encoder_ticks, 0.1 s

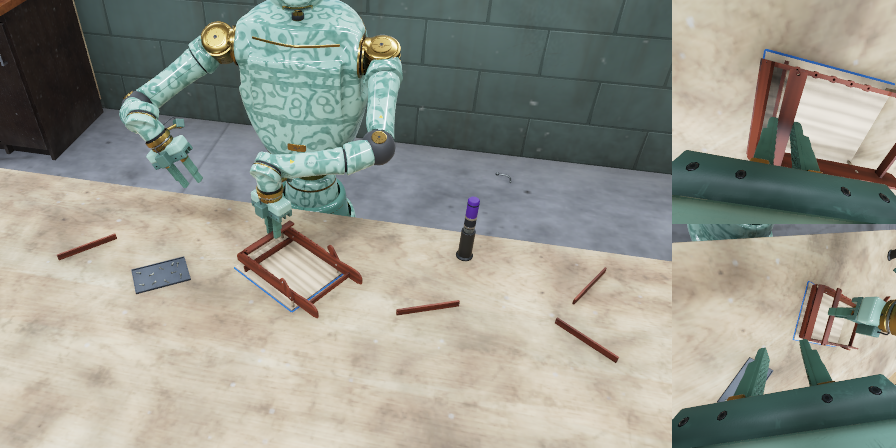R joints 51 48 -33 108 126 -116 84, 463 -210 214, 0 50 -87, 0 87 50, 41. L joints 77 13 -84 83 104 -107 72, 491 25 97, 0 0 -100, 51 86 0, 18. Torso joints 313. Base. Camera 1710 480 1214, -74 -17 -65, -22 98 0
2626,2588,1677,3275,3485,731,3000,41,2922,2196,1095,2990,3226,827,2871,18,313,0,0,2048

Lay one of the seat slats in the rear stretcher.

2626,2589,1677,3276,3485,731,3000,41,2906,2197,1094,2982,3203,843,2857,13,313,0,0,2048
